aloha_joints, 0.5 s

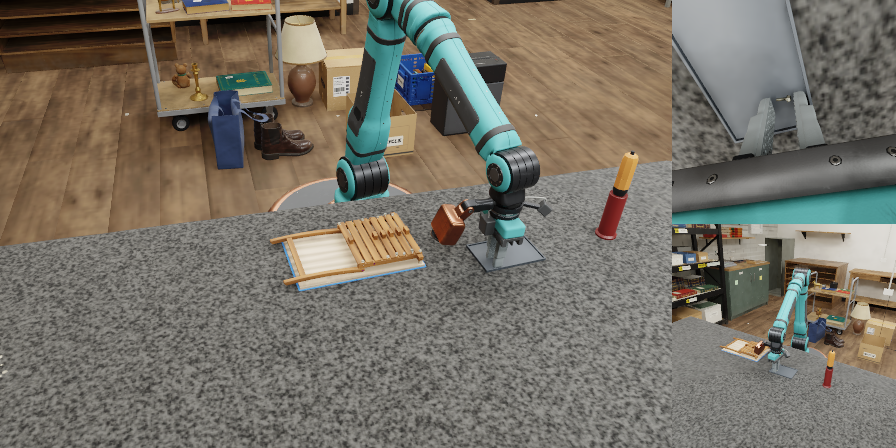R joints 7 8 111 0 61 102, 686 -76 15, 0 0 -100, 95 -32 0, 21. Base. Camera 1378 -928 855, -69 43 -58, 53 85 0
[0.121, 0.131, 1.938, 0.002, 1.064, 1.773, 0.19, 0.000, 0.000, 0.000]

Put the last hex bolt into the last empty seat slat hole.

[0.122, 0.128, 1.935, -0.001, 1.064, 1.734, 0.00, 0.000, 0.000, 0.000]
